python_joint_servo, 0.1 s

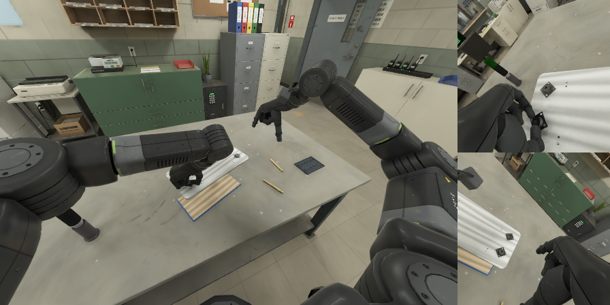R joints 81 72 -50 106 83 -83 16, 472 -362 1093, 1 0 -100, 97 26 1, 71, tips 15 -12 123, 15 105 124, 6 43 74, -10 40 66, -21 39 60. L joints 102 -8 -100 79 79 -111 142, 455 -59 964, 0 0 -100, -51 -86 0, 5, tips 17 -32 107, 18 -60 108, 7 -45 63, -10 -43 56, -22 -42 51. Torso joints 278. Base. Head -24 36. Camera 98 -40 1379, 70 -33 -63, -41 -91 2
right.servo_j([1.409, 1.260, -0.871, 1.849, 1.451, -1.442, 0.287])
right.gripper.move(0.071)
right.move_thumb(0.015, -0.012, 0.123)
right.move_index(0.015, 0.105, 0.124)
right.move_middle(0.006, 0.043, 0.074)
right.move_ring(-0.010, 0.040, 0.066)
right.move_little(-0.021, 0.039, 0.060)
left.servo_j([1.784, -0.139, -1.746, 1.384, 1.382, -1.933, 2.484])
left.gripper.move(0.005)
left.move_thumb(0.017, -0.032, 0.107)
left.move_index(0.018, -0.060, 0.108)
left.move_middle(0.007, -0.045, 0.063)
left.move_ring(-0.010, -0.043, 0.056)
left.move_little(-0.022, -0.042, 0.051)
torso.move(0.278)
base.move(0.000, 0.000, 0.000)
head.move(-0.426, 0.636)

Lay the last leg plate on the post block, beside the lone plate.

right.servo_j([1.418, 1.260, -0.876, 1.848, 1.455, -1.444, 0.286])
right.move_index(0.016, 0.106, 0.124)
right.move_middle(0.006, 0.044, 0.075)
left.servo_j([1.783, -0.139, -1.757, 1.389, 1.384, -1.923, 2.489])
left.gripper.move(0.000)
left.move_thumb(0.018, -0.038, 0.104)
left.move_index(0.019, -0.053, 0.105)
left.move_ring(-0.010, -0.042, 0.057)
torso.move(0.275)
head.move(-0.424, 0.637)
